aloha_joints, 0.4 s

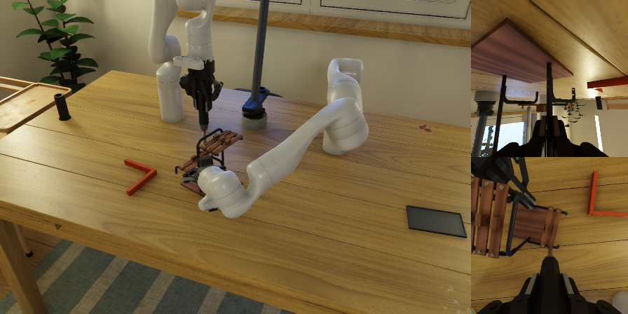R joints 66 16 28 101 -9 66 -41, 339 -51 247, -1 0 -100, -9 -100 0, 30. L joints 171 -85 119 58 4 86 -68, 472 -6 96, -69 -59 -42, 64 -77 0, 6. Camera 1344 449 814, -77 -30 -57, -36 93 -1
[2.983, -1.475, 2.078, 1.020, 0.068, 1.509, -1.187, 0.07, 1.160, 0.285, 0.494, 1.758, -0.152, 1.145, -0.713, 0.36]

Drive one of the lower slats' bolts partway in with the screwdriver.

[2.981, -1.480, 2.084, 1.027, 0.077, 1.495, -1.181, 0.00, 1.162, 0.279, 0.495, 1.757, -0.147, 1.148, -0.720, 0.24]
